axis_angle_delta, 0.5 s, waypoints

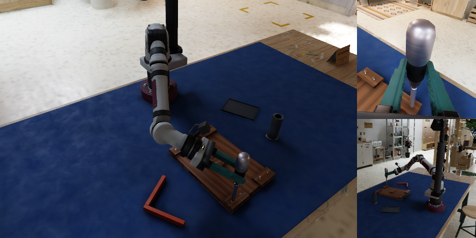R 642 -114 159, 76 56 -34, 59 -81 0, 29. Camera 923 -510 741, -63 42 -65, 55 83 1

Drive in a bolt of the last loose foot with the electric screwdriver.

position: 0.0 0.0 -0.6; rotation: -0.25 -0.28 -0.93 0.1; gripper: 0.0
